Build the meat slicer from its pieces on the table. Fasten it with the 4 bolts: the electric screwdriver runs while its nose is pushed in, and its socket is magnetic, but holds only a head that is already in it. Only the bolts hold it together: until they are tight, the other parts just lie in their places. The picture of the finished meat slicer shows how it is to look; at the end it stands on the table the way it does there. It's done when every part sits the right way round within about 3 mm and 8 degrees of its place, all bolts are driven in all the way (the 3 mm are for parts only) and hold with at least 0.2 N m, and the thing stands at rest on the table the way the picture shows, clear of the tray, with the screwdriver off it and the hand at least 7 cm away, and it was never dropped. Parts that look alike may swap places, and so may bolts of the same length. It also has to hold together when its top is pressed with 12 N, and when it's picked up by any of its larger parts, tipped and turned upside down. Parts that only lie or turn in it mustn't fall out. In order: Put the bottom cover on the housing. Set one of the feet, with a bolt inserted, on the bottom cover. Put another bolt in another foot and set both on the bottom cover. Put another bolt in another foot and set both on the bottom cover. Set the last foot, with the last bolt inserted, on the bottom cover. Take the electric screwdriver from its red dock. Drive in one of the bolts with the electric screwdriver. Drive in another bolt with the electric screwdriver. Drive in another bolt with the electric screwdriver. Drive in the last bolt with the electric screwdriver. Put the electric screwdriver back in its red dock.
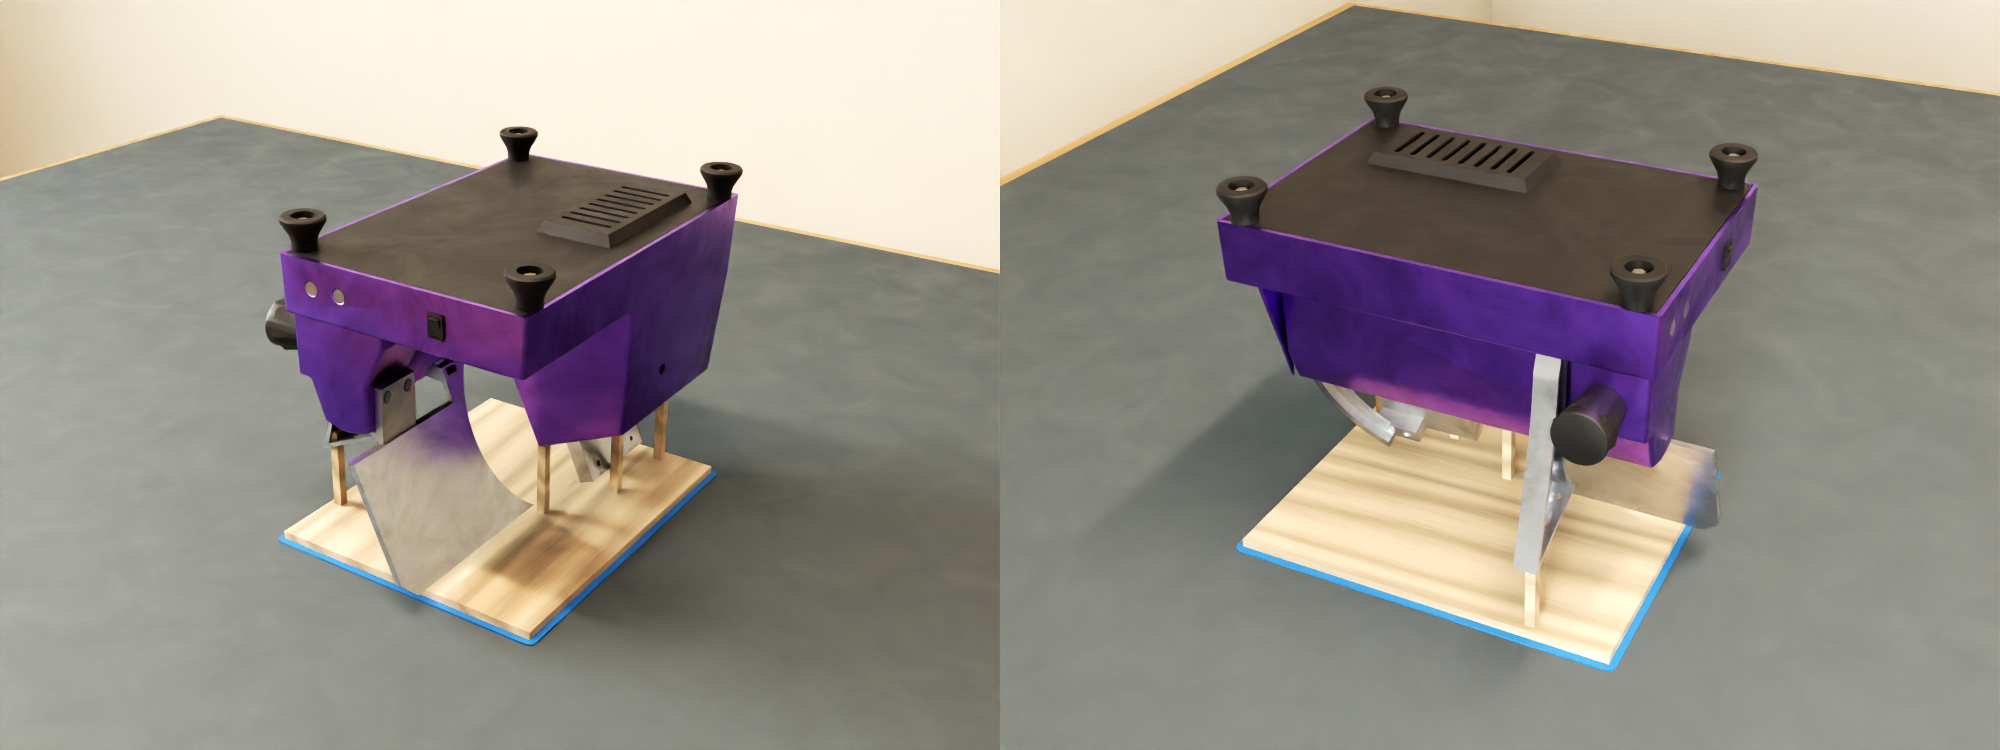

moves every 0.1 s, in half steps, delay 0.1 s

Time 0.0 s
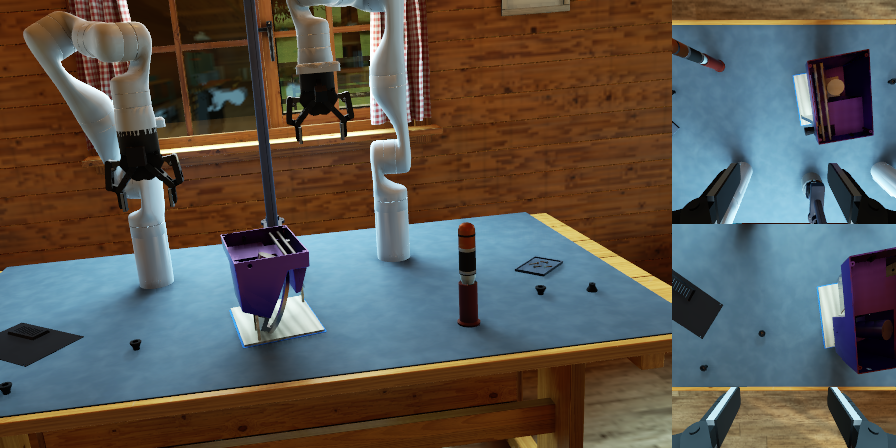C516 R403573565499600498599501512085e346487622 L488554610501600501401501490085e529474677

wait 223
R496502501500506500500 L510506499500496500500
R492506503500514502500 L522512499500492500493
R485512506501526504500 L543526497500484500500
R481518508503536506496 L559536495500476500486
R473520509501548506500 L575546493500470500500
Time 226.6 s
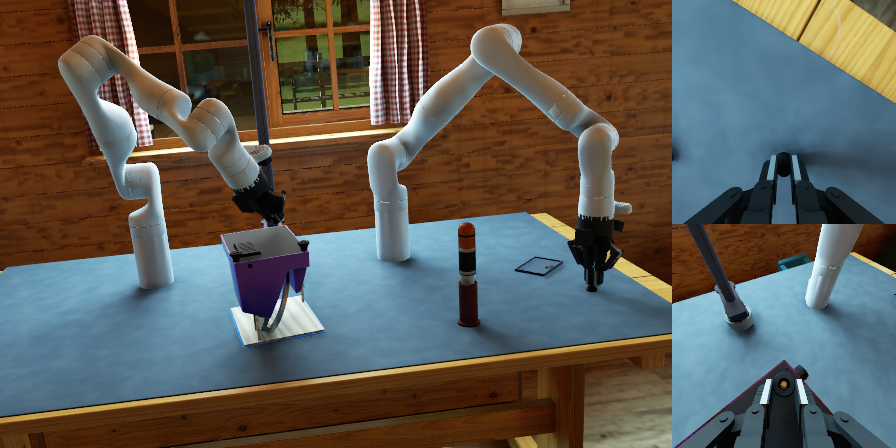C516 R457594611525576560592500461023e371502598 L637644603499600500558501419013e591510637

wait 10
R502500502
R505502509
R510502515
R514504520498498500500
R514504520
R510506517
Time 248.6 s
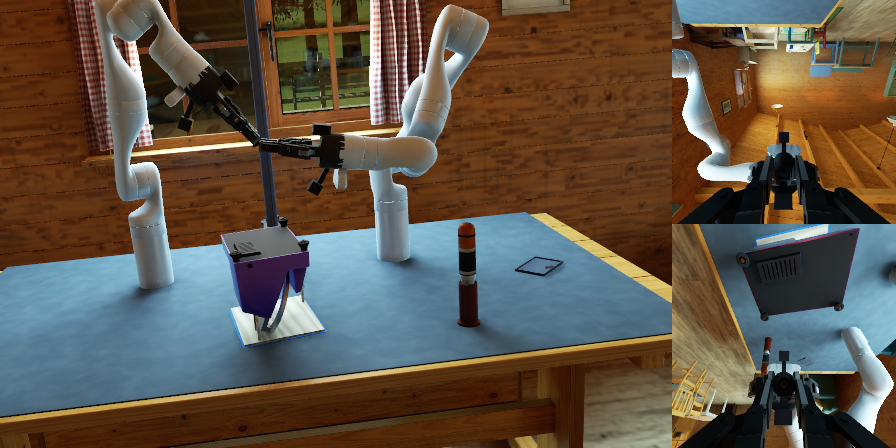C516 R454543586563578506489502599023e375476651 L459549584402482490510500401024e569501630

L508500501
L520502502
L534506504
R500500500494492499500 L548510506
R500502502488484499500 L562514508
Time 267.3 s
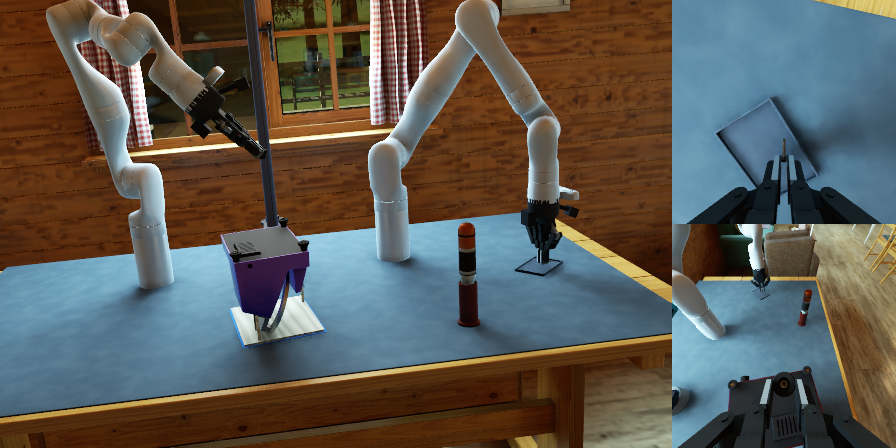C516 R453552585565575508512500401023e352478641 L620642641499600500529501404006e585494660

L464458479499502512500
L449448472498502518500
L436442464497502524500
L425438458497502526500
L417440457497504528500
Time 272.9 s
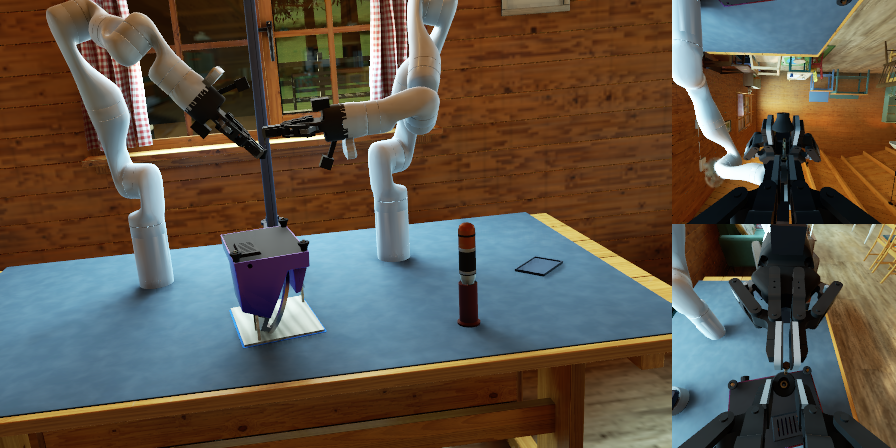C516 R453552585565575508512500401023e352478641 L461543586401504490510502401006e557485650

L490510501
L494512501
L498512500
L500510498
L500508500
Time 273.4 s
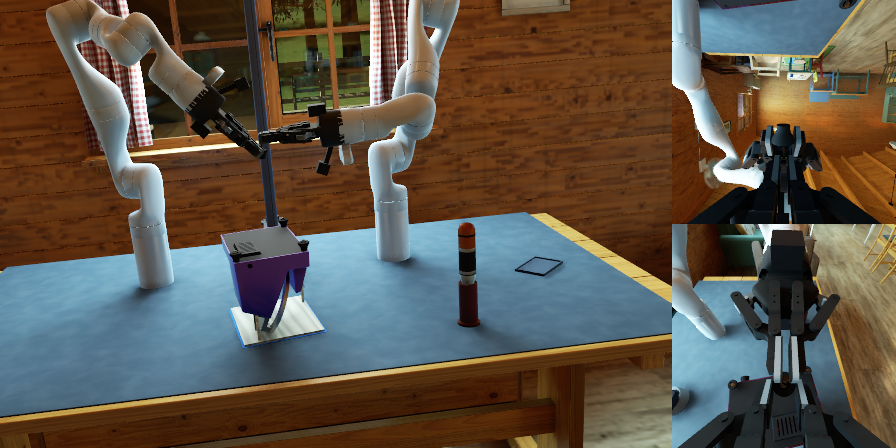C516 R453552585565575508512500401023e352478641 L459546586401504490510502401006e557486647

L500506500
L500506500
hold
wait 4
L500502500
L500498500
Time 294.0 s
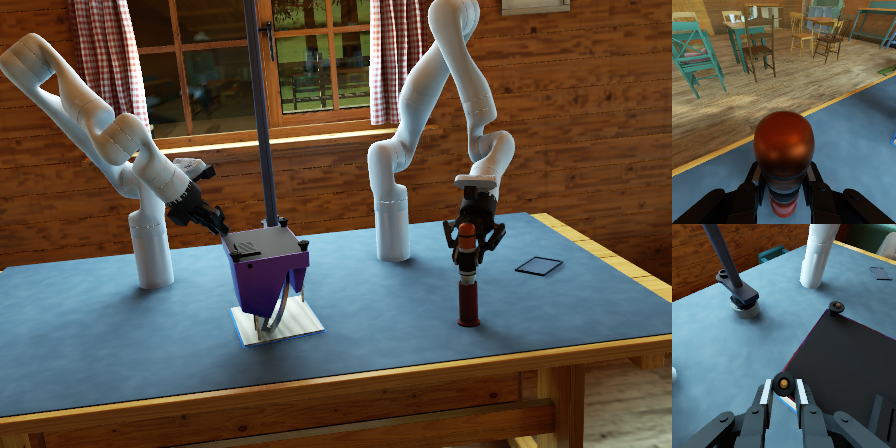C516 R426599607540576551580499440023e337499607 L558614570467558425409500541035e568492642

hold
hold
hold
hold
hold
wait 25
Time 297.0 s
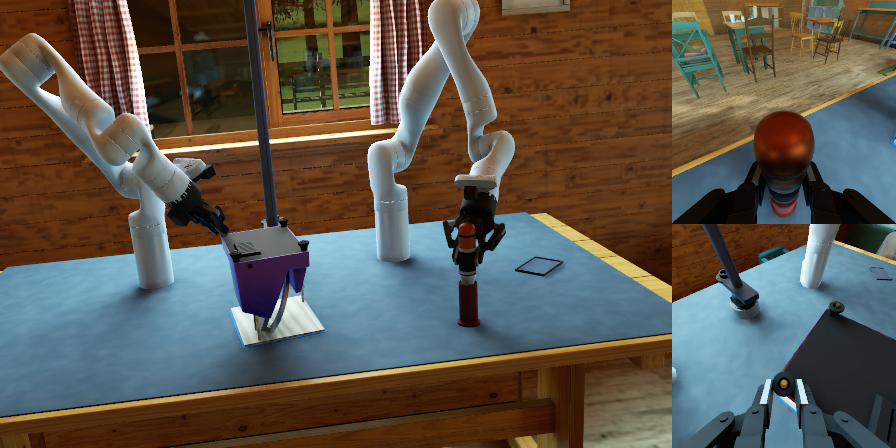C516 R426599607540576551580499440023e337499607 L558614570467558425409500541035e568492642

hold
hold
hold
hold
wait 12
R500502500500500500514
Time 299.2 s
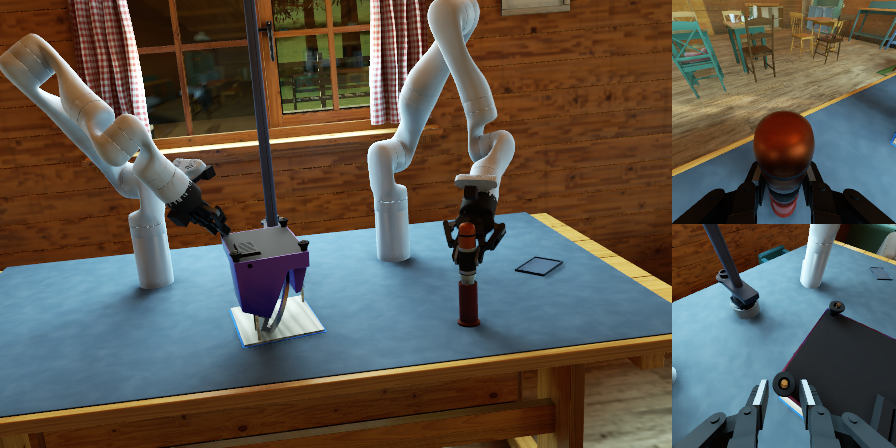C516 R426599607540576551580499440033e337499607 L558614570467558425409500541035e568492643

R488476486 L498452502
R480468479 L498436498
R471462474498498500500 L500426496
R456460466496496501500 L498420498
R442464465492494501500 L496418500500502500500
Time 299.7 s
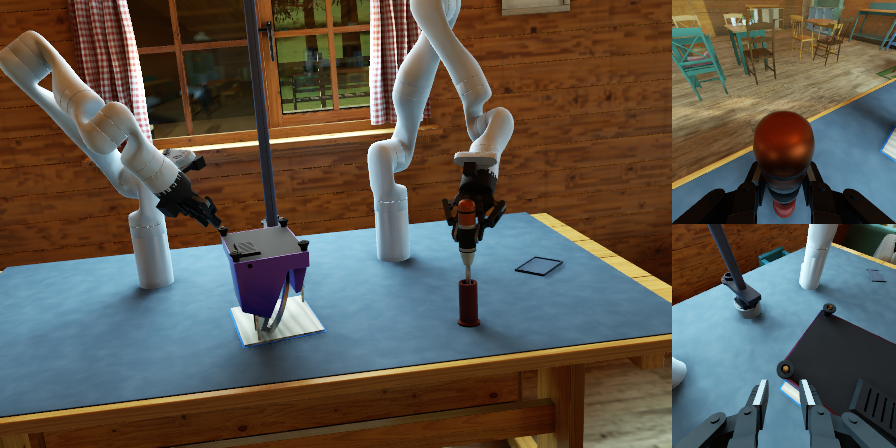C516 R421592602540577551580498440033e335497611 L559600570467558425409501540035e558483654

R426466461490492501500 L480420500498510500500
R414466459488490502500 L458428499500518500500
R408464458488490502500 L429436501500530500500
R408462458488488502500 L409440503500538500500
R408460458488488502500 L399448504500544502500
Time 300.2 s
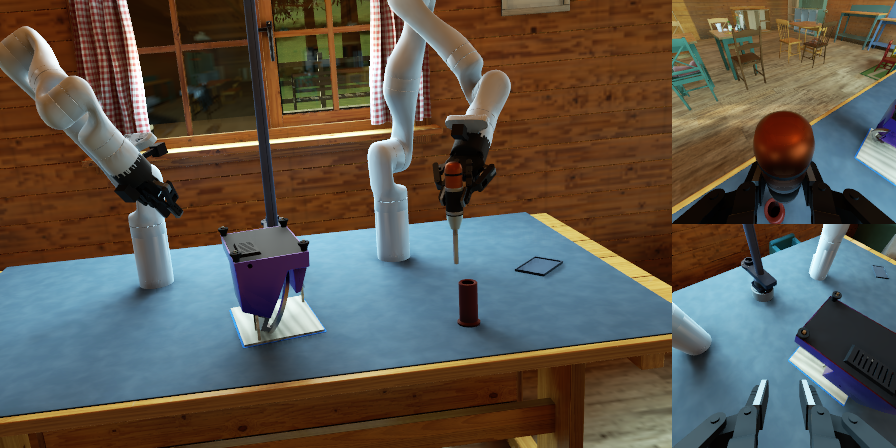C516 R401582592536582545584493446033e328494619 L550581570458558430414501552035e547477666

R409460456488488502500 L395452501498548502500
R412466459488490502500 L395454501498548502500
R422472466490490503500 L393452503500548502500
R443480475492492503500 L393450501500548500500
R466486484 L393450499500548500500
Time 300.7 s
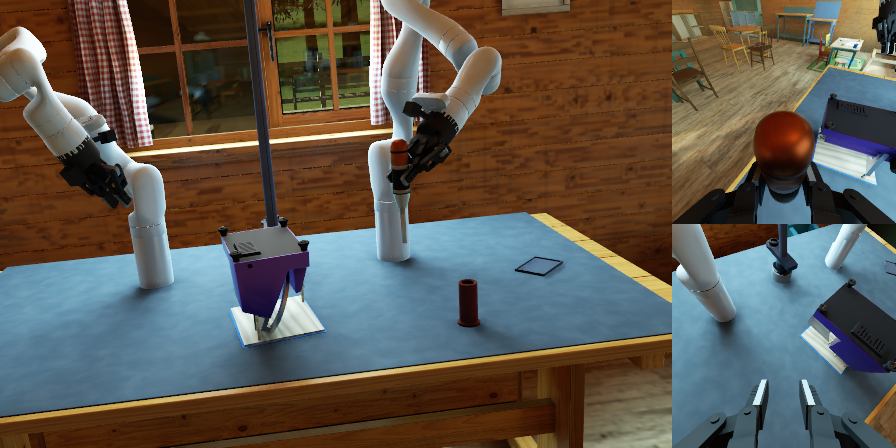C516 R379571582531587538588488455033e322494625 L523568571434558453443501582035e544477665

R485494492498498502500 L394454497500548502500
L394460497500548502500
R500500500 L394472497500548502500
L394482497500548502500
L401494500500544502500
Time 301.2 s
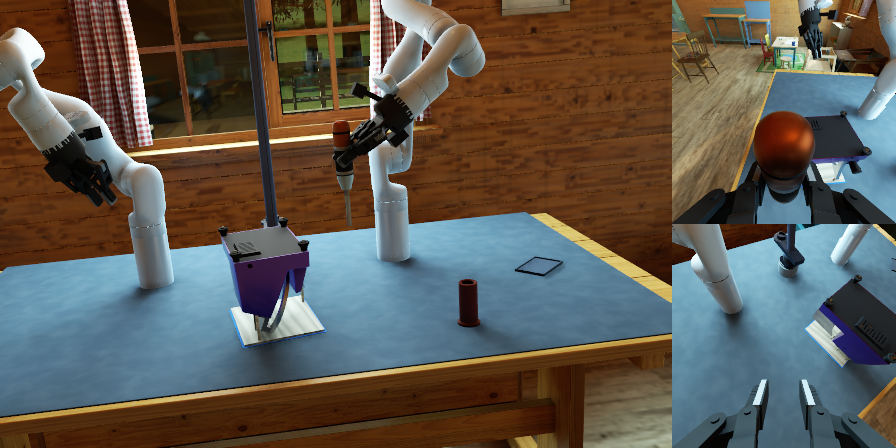C516 R374570579529588536589488457033e322494625 L492557571420559490488500599035e543482649

L411504503500538502500
L433508504500528502500
L457510503500518502500
L482508502500508502500
L494510503
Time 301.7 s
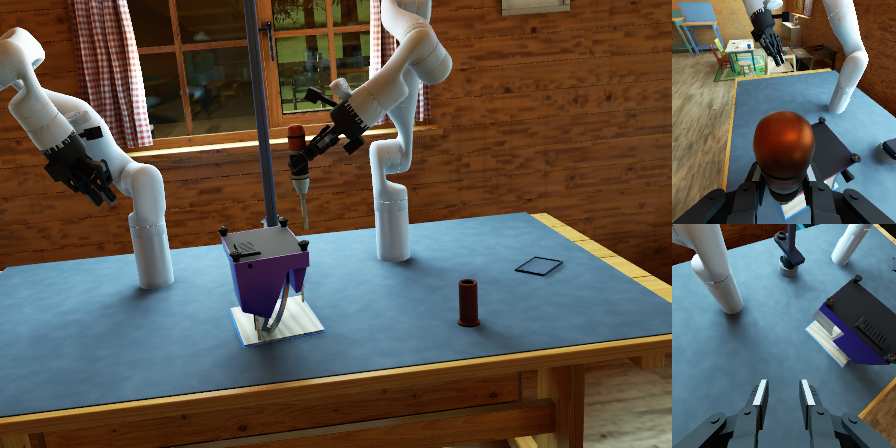C516 R374570579529588536589488457033e322494625 L474558572419558512515500599035e540487637

L500510502500500500500
L502508502
L502504502
hold
hold
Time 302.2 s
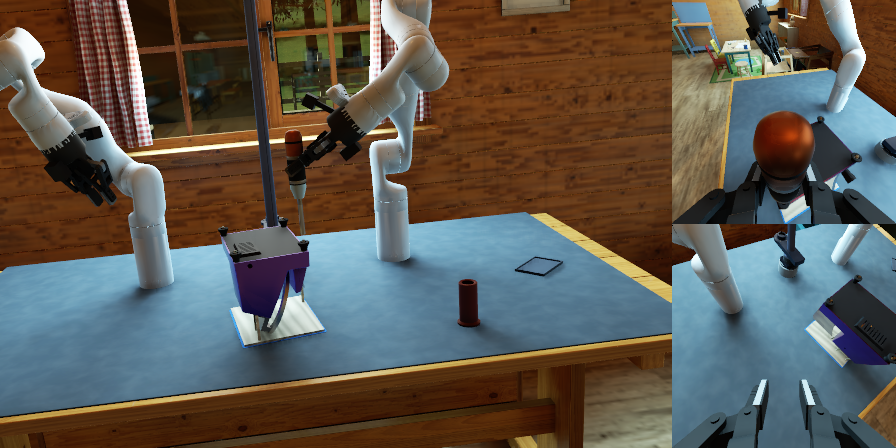C516 R374570579529588536589488457033e322494625 L474560573419558513515500599035e540488636

hold
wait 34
L500502500
L500508500
L498512500
L498510500
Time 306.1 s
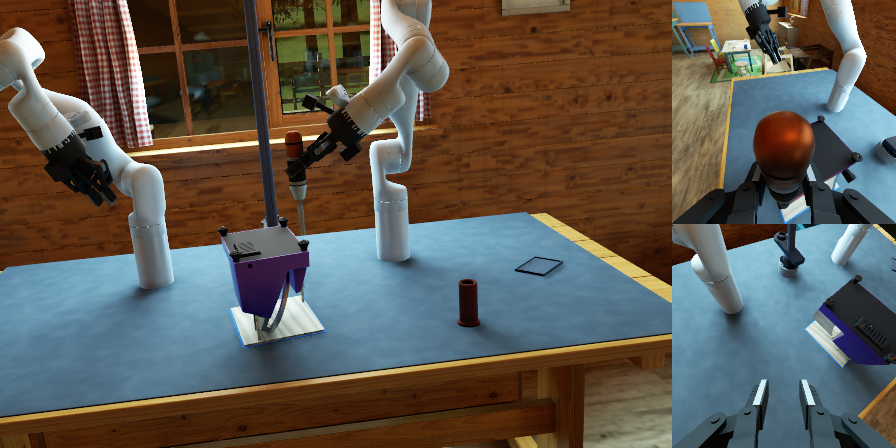C516 R374570579529588536589488457033e322494625 L474561573419558512515500599035e540488636

L500506500
L500504500
L502504500
hold
L502502500
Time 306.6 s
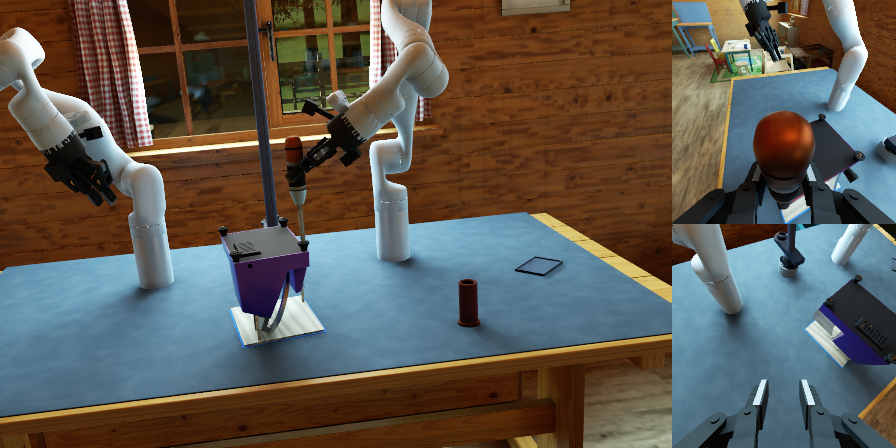C516 R374570579529588536589488457033e322494625 L474563573419558512515500599035e540488635

L500502500500500500500
hold
hold
hold
hold
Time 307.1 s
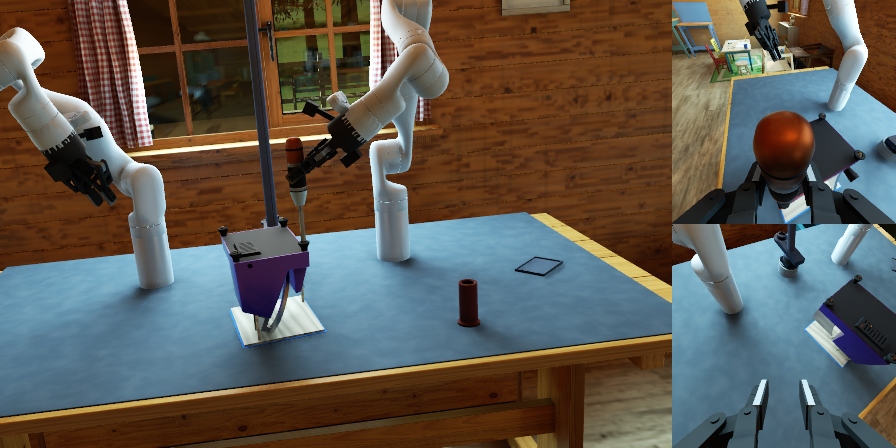C516 R374570579529588536589488457033e322494625 L474564573419558512515501599035e540488635

hold
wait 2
L500498500
L500504500
L500510500
L500514500
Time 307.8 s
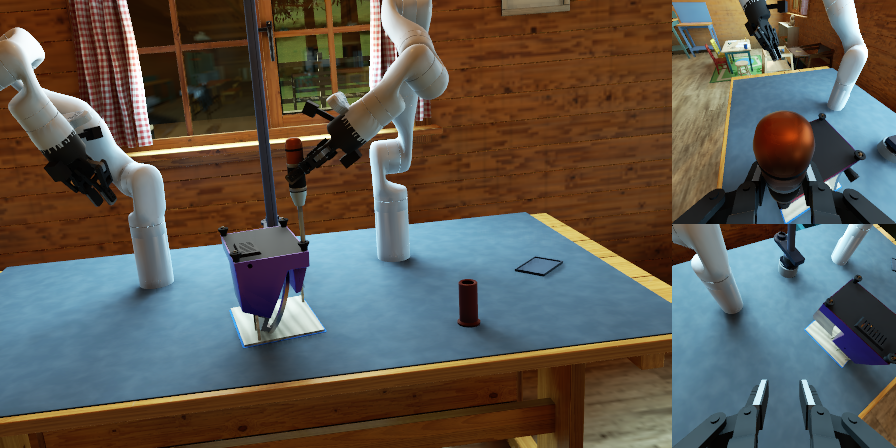C516 R374570579529588536589488457033e322494625 L474564573419558512515501599035e540488635

L500518500
hold
L500514498
L500514498
L500516498
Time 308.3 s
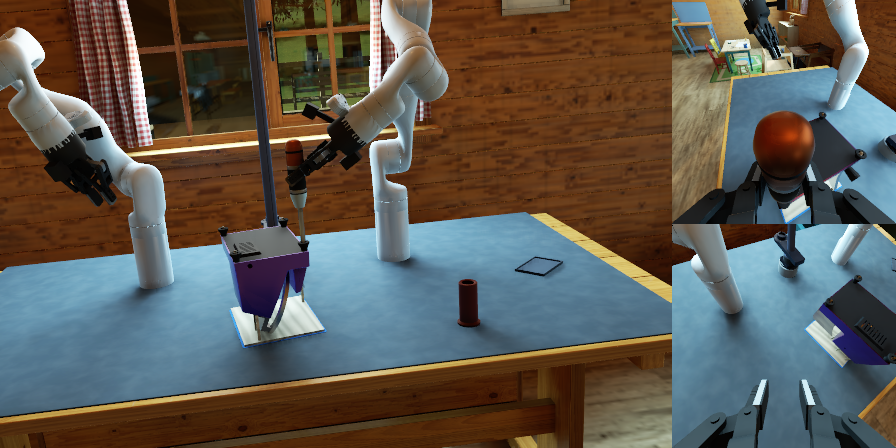C516 R374570579529588536589488457033e322494625 L474565573419558512516501599035e540488635

hold
hold
L500516500
hold
hold
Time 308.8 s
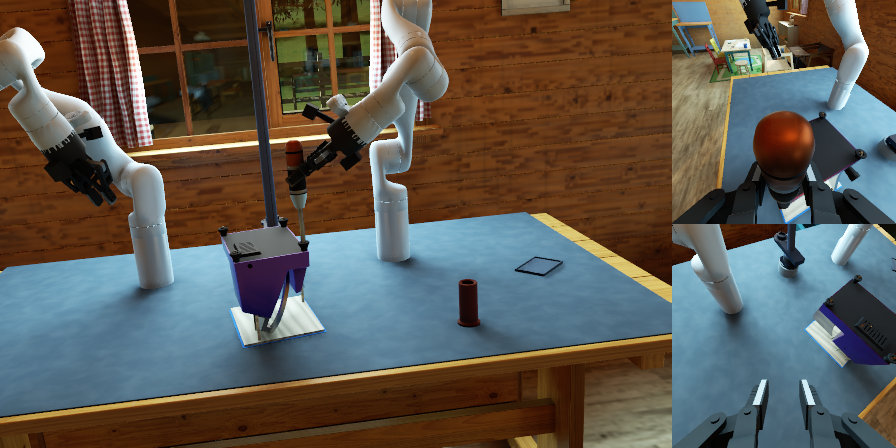C516 R374570579529588536589488457033e322494625 L474565573419558512516501599035e540488635

hold
hold
L500516498
hold
hold
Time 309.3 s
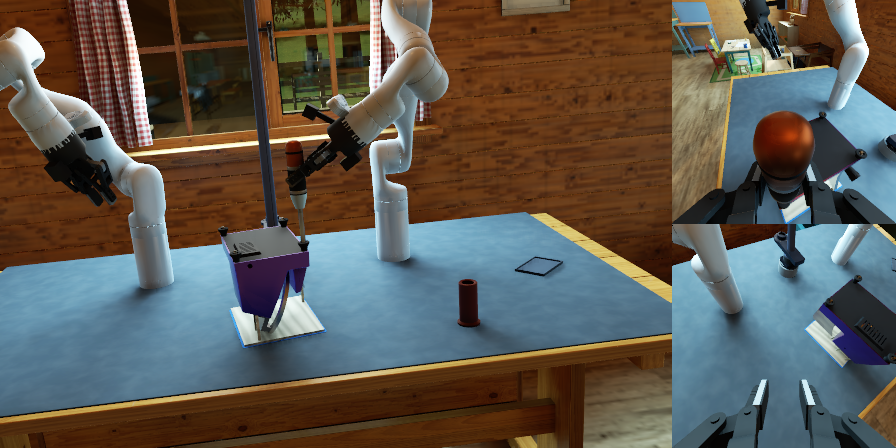C516 R374570579529588536589488457033e322494625 L474565573419558512516501599035e540488635

hold
L500516500
hold
hold
L500516498
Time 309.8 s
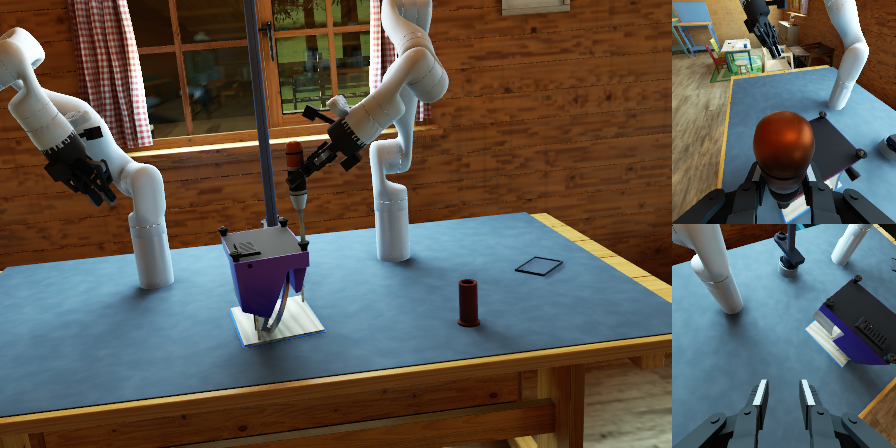C516 R374570579529588536589488457033e322494625 L474566573419558512516501599035e540488635

hold
hold
L500516500
hold
hold
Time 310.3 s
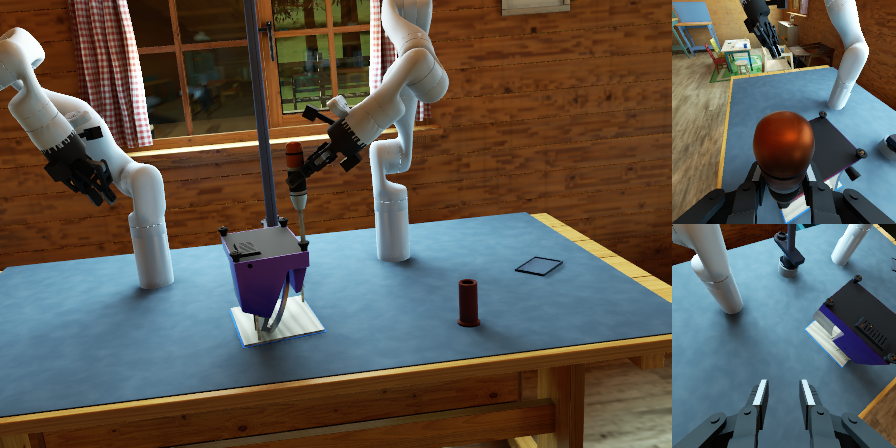C516 R374570579529588536589488457033e322494625 L474566573419558512516501599035e540488635

hold
L500516498
hold
hold
L500516500
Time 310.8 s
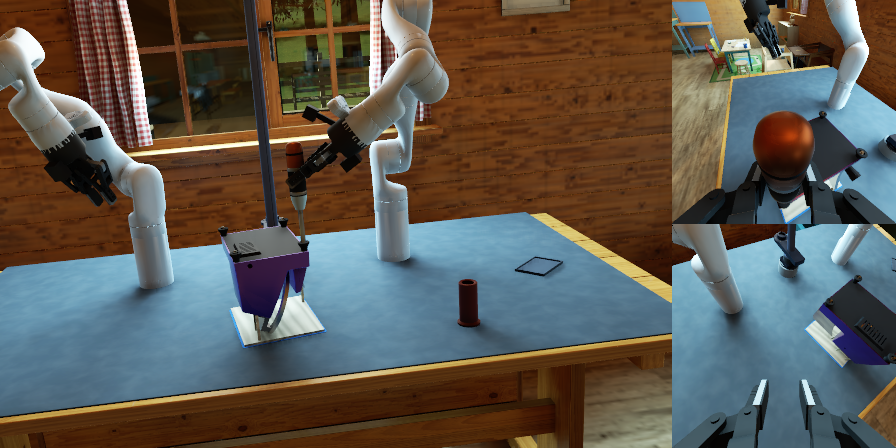C516 R374570579529588536589488457033e322494625 L474566573419558512516501599035e540489635

hold
L500518500
hold
hold
hold
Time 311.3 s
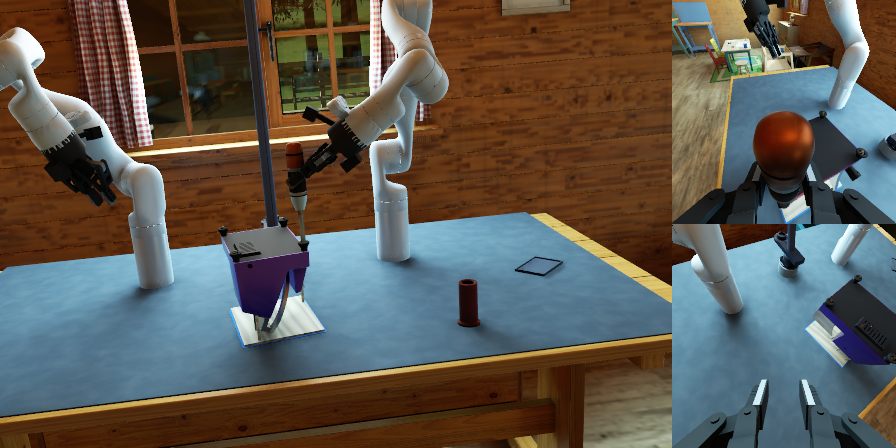C516 R374570579529588536589488457033e322494625 L474566573419558512516501599035e540488635

hold
hold
L500518498
hold
hold
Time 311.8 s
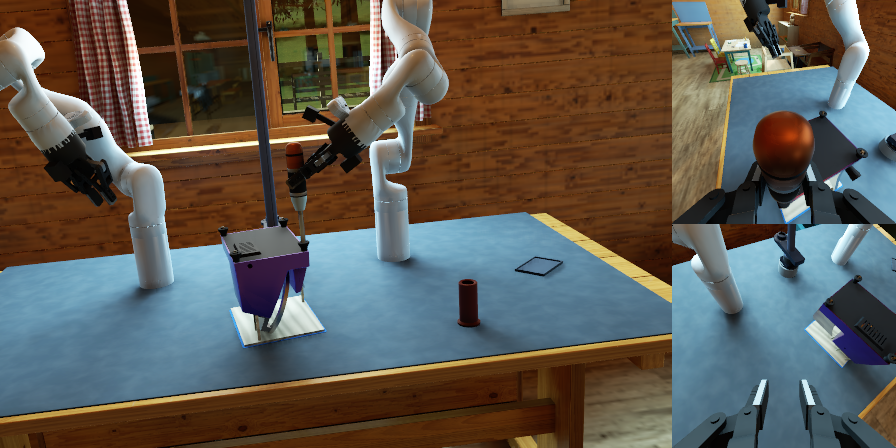C516 R374570579529588536589488457033e322494625 L474567573419558512516501599035e540489635

hold
hold
hold
hold
hold
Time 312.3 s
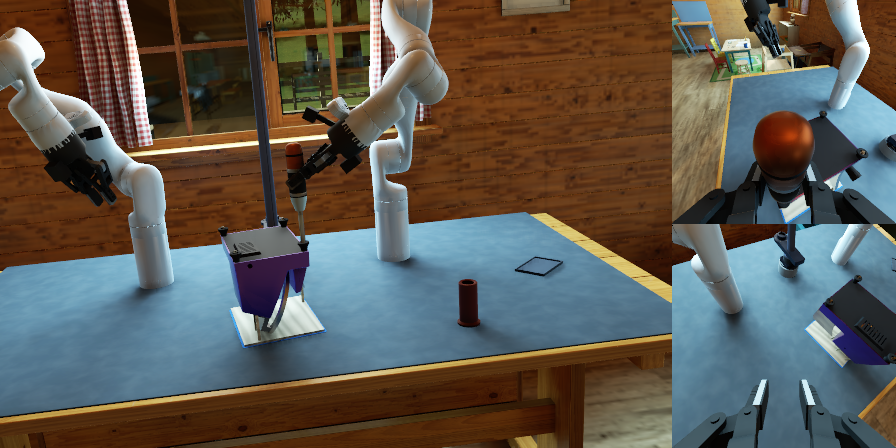C516 R374570579529588536589488457033e322494625 L473567573419558512515501599035e540488635

hold
hold
hold
hold
hold
hold
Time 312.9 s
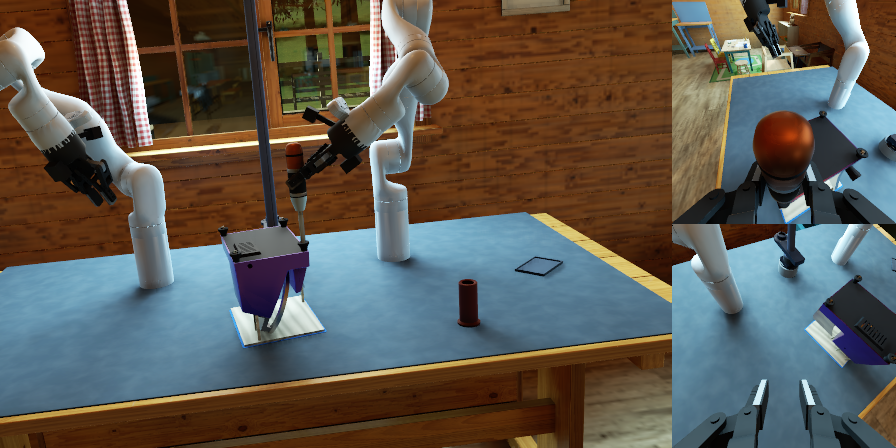C516 R374570579529588536589488457033e322494625 L474567573419558512516501599035e540489635

hold
hold
hold
hold
hold
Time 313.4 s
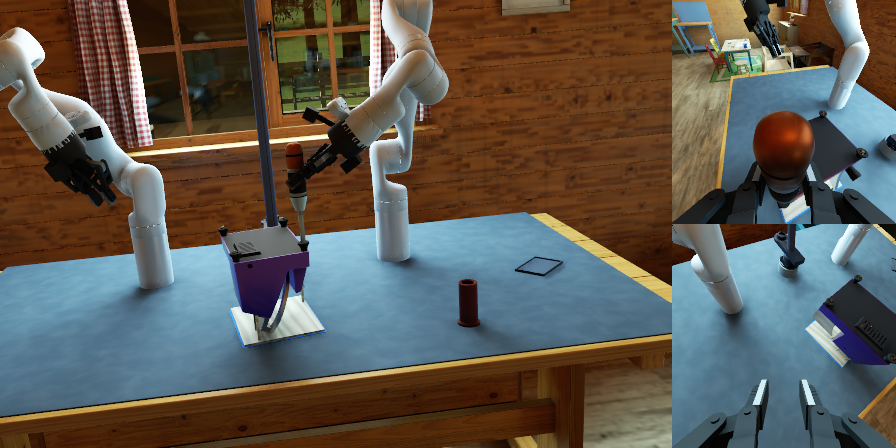C516 R374570579529588536589488457033e322494625 L474567573419558512516501599035e540489635

hold
hold
hold
hold
hold
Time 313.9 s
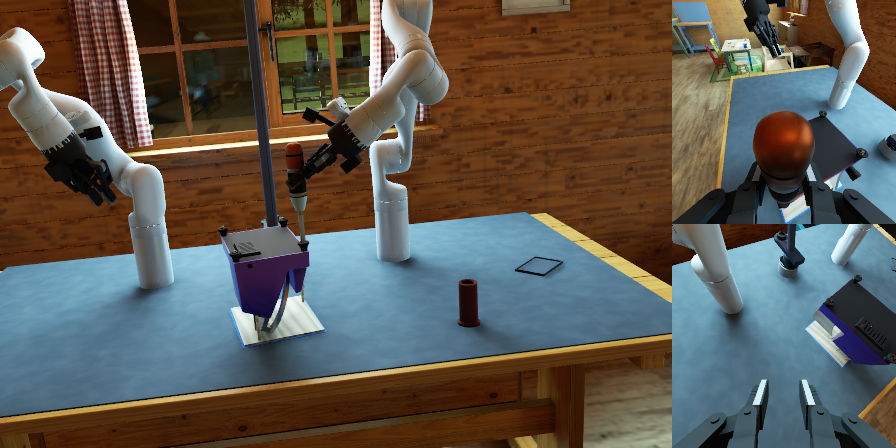C516 R374570579529588536589488457033e322494625 L474567573419558512516501599035e541489635

hold
hold
hold
hold
hold
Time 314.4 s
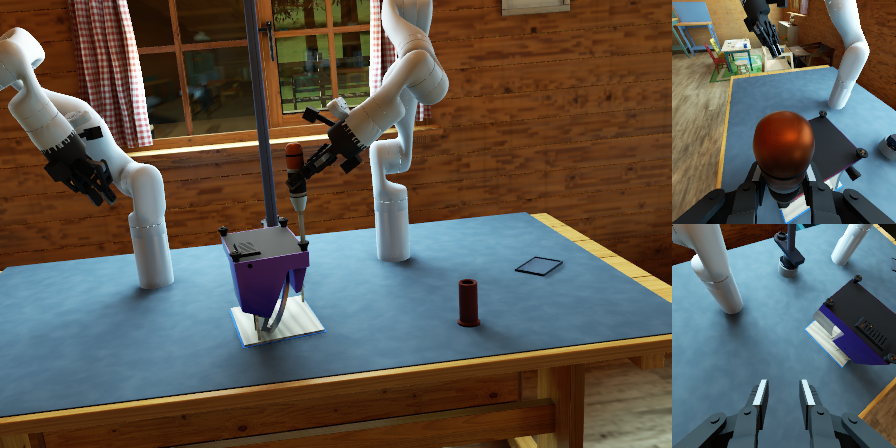C516 R374570579529588536589488457033e322494625 L474567573419558512516501599035e541489635

hold
hold
hold
hold
hold
hold
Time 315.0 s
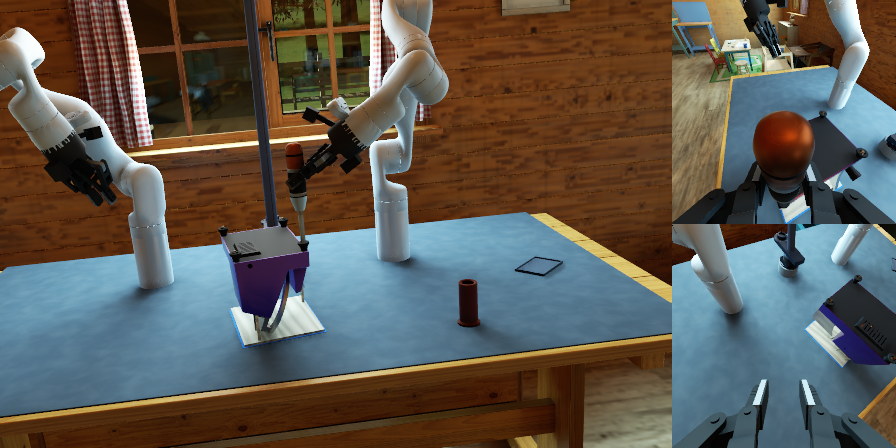C516 R374570579529588536589488457033e322494625 L474567573419558512515501599035e541489635

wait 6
L502514498
L502512498
L502506500
L502498500
L502488502
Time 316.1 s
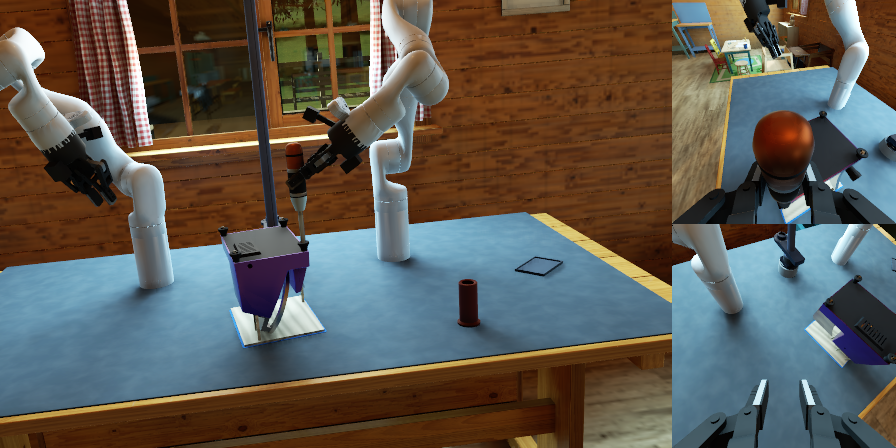C516 R374570579529588536589488457033e322494625 L474567573419557512516501599035e541489635

L498482502
L490472501502502500500
L476466495502506500500
L453480486500512500500
L430490479500516500500
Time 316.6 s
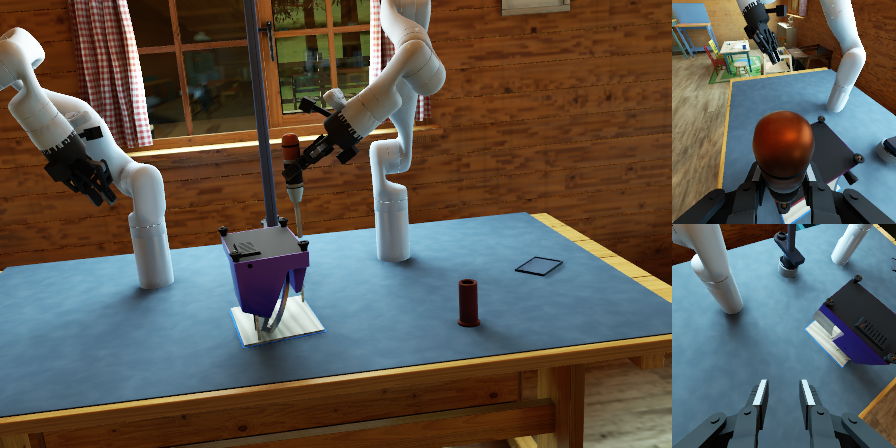C516 R374570579529588536589488457033e322494625 L471561573419558514517500599035e539488635

L410494477500520502500
L405494472500522502500
L411500471500520502500
L423504474500516502500
L444504479500512502500
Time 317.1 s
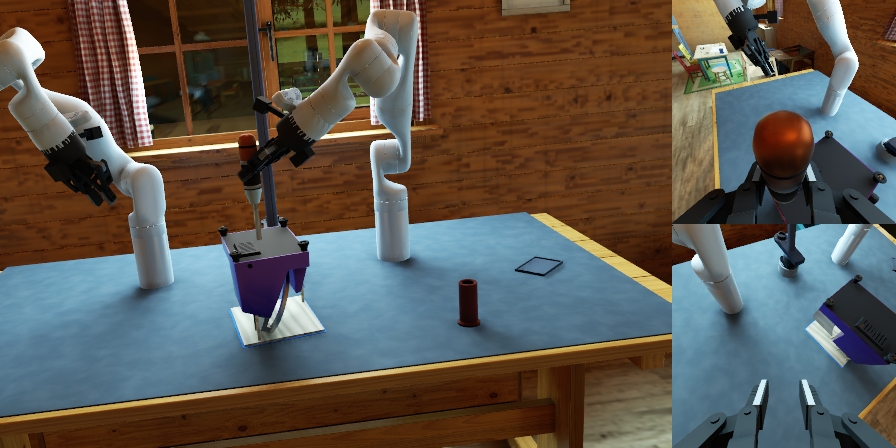C516 R374570579529588536589488457033e322494625 L450560566423558528535500594035e529500618

L461500489500508502500
L483498494
L494498499
hold
hold
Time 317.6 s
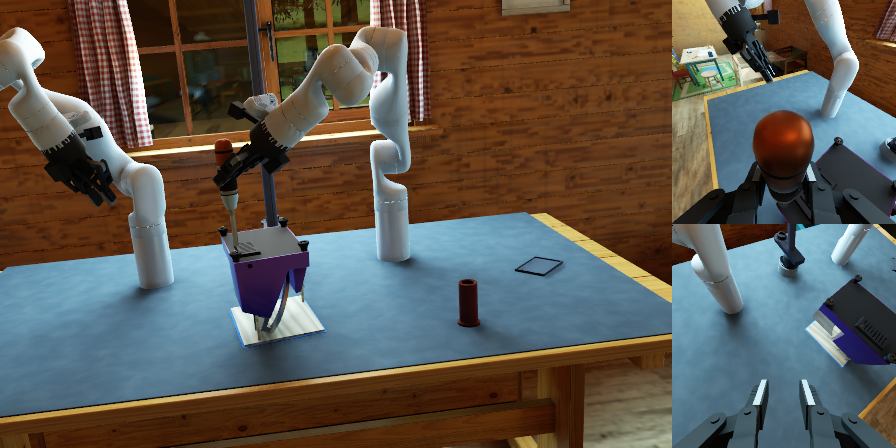C516 R374570579529588536589488457033e322494625 L441561563425557533540501591035e524507611

hold
hold
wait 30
L500500500
L498504500
L496508500
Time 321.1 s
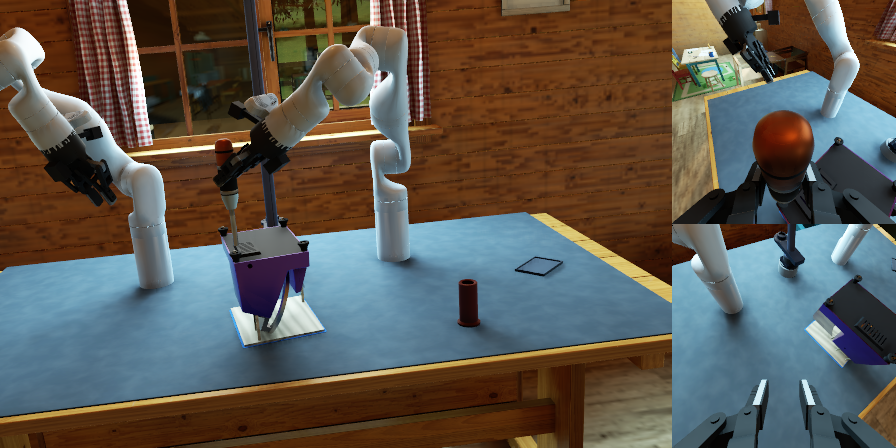C516 R374570579529588536589488457033e322494625 L441561563424557533540501592035e524506612

L496510500
L498510500
L498506500
L498504498
hold
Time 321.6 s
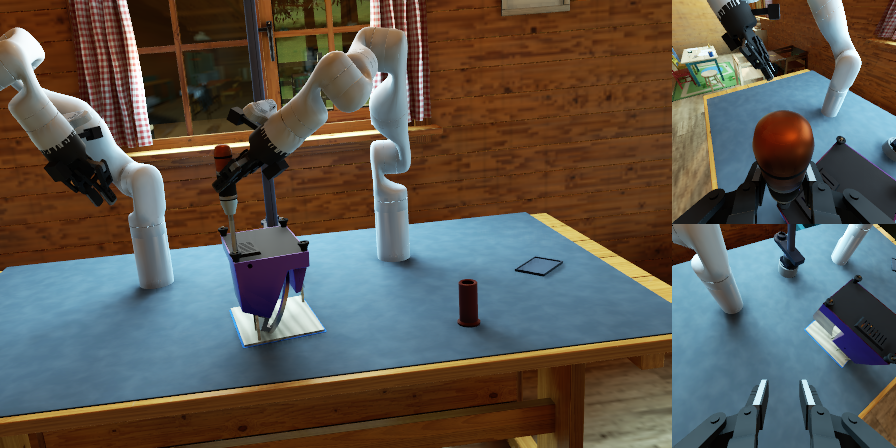C516 R374570579529588536589488457033e322494625 L440563563424557533540501592035e523507611

hold
hold
hold
hold
hold
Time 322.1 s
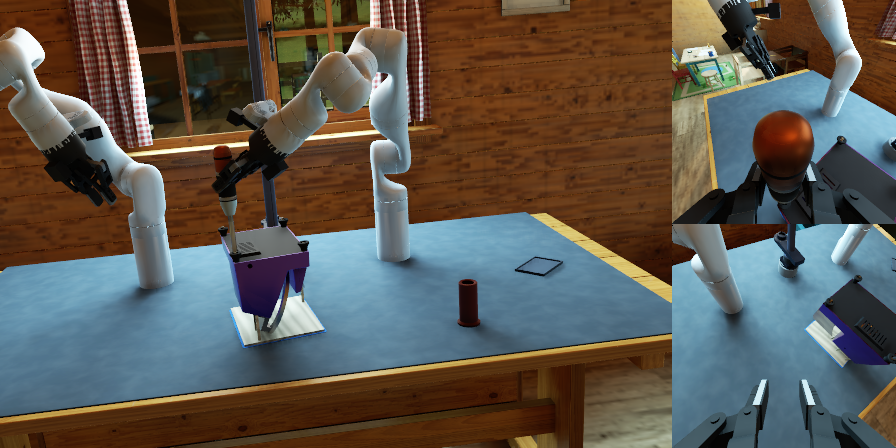C516 R374570579529588536589488457033e322494625 L440564563424557533540501592035e523507611

hold
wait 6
L500502500
L500508500
L500512500
L502516500
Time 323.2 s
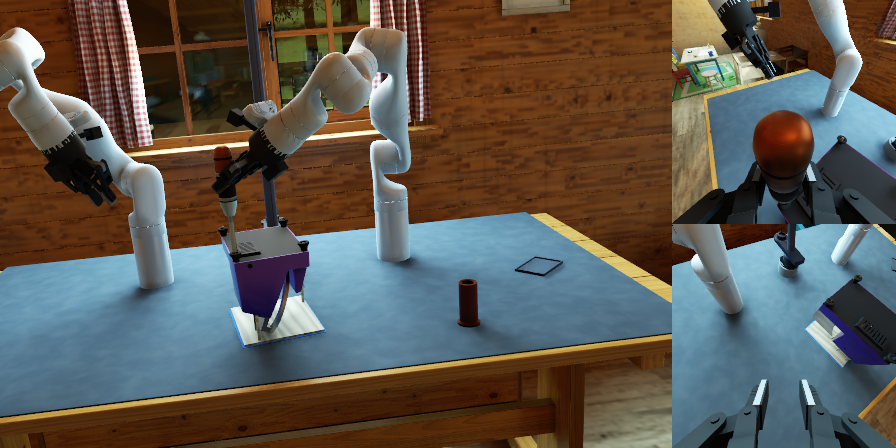C516 R374570579529588536589488457033e322494625 L440564563424557533540501592035e523507611

L502518498
hold
L500516500
L498518500
hold
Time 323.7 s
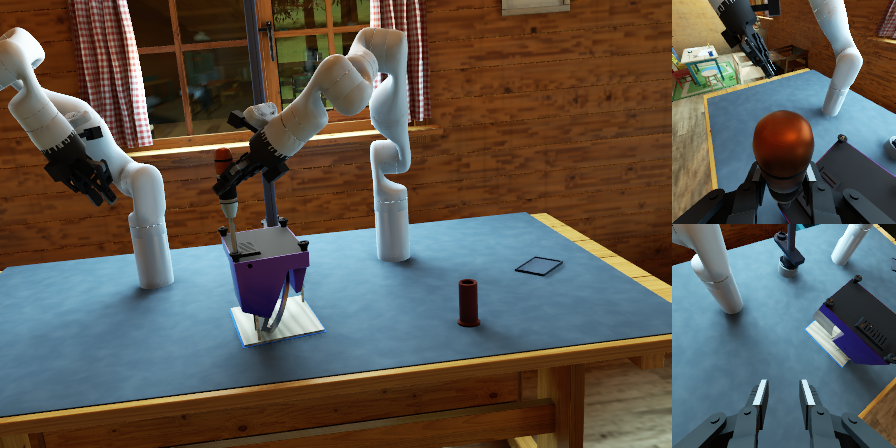C516 R374570579529588536589488457033e322494625 L440565563424557533540501592035e523507611

L500518500
L500518500
hold
hold
hold
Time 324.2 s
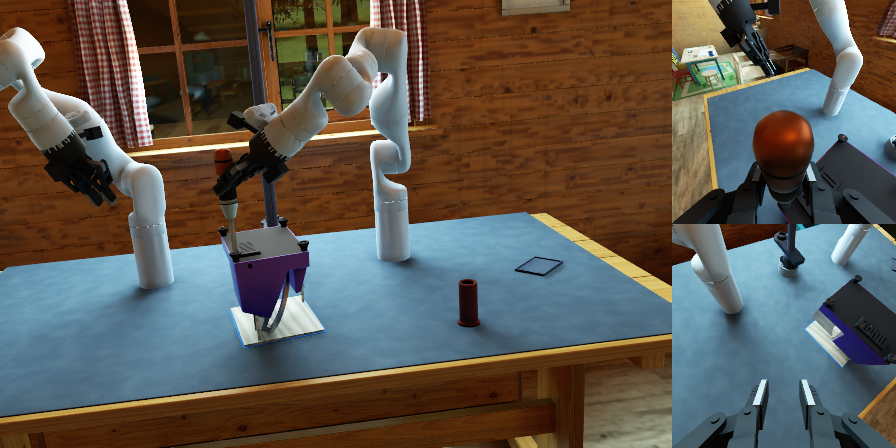C516 R374570579529588536589488457033e322494625 L440565563425557532540501592035e523507611

hold
hold
L500518500
L500520500
L500522500
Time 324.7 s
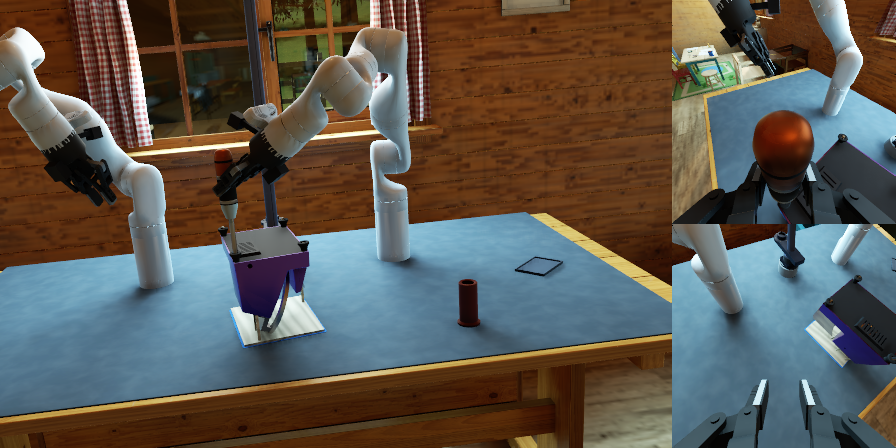C516 R374570579529588536589488457033e322494625 L440565563425557532540501592035e523507611

hold
hold
L500522498
hold
L498524498
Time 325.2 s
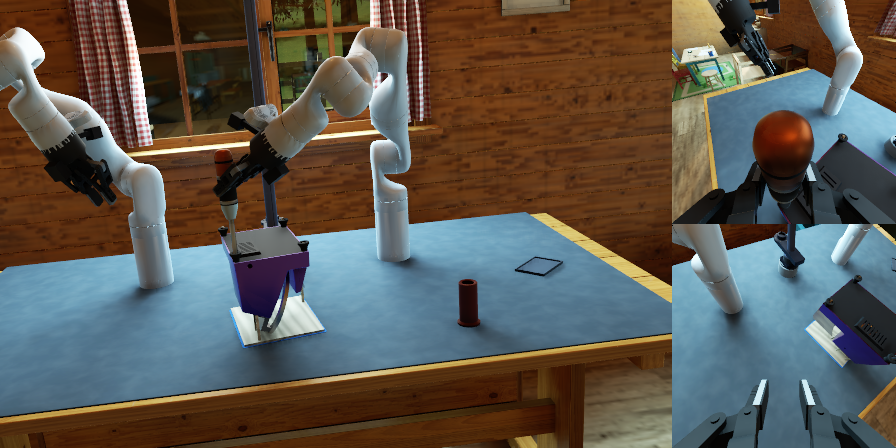C516 R374570579529588536589488457033e322494625 L440566563424557532540501591035e523507611

hold
hold
L500522500
hold
hold
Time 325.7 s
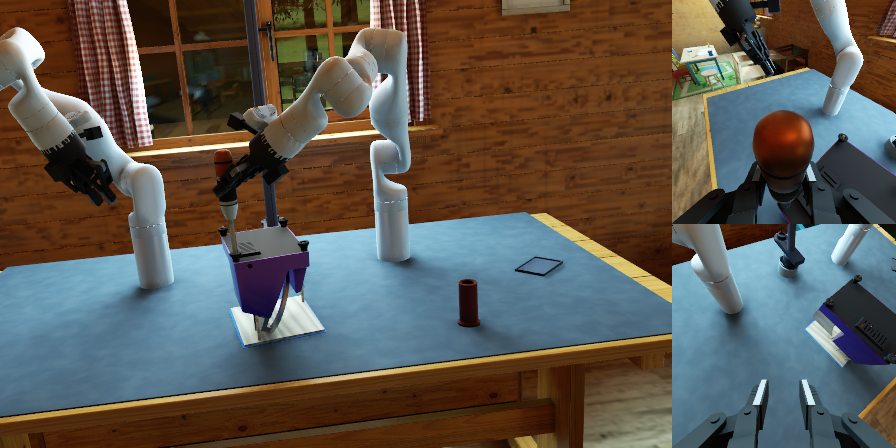C516 R374570579529588536589488457033e322494625 L440566563425557533540501592035e523507611

hold
hold
hold
L500522498
hold
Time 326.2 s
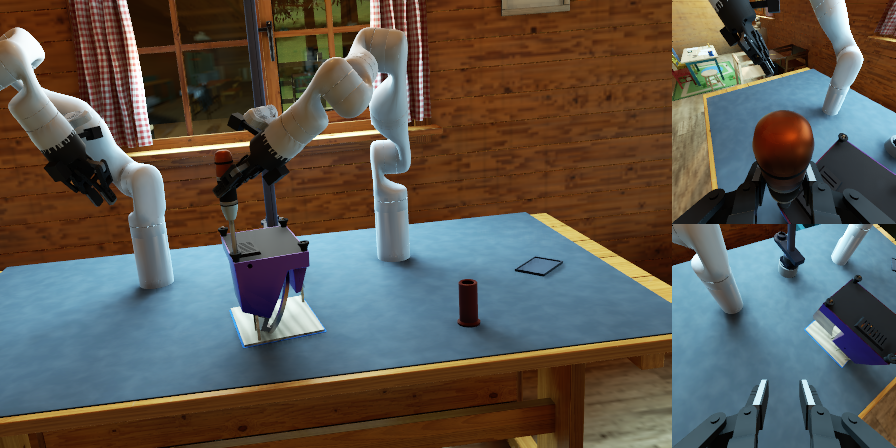C516 R374570579529588536589488457033e322494625 L440566563425557532540501592035e523507611

hold
L500524500
hold
hold
hold
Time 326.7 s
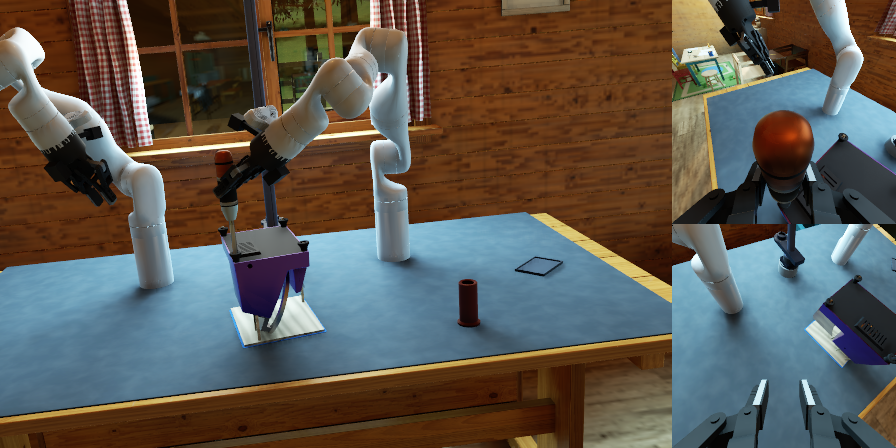C516 R374570579529588536589488457033e322494625 L440566563424557532540502592035e524507611

L498522498
hold
hold
L500520500
hold
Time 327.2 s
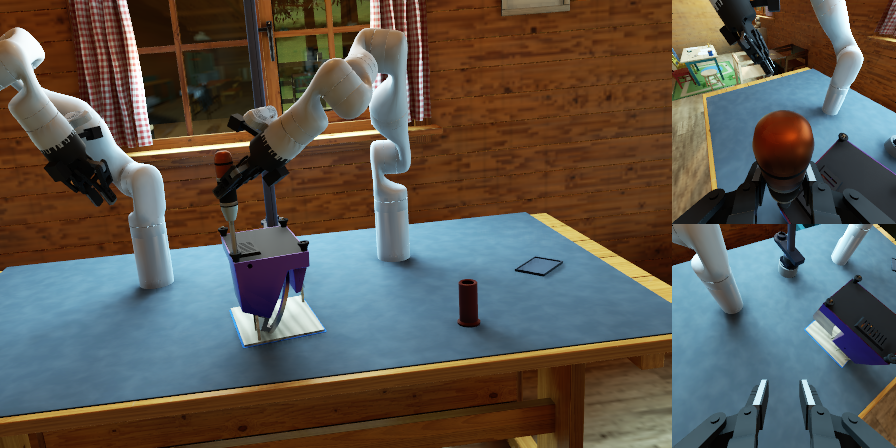C516 R374570579529588536589488457033e322494625 L440566563425557533540501591035e523508611

hold
hold
hold
hold
L498520500
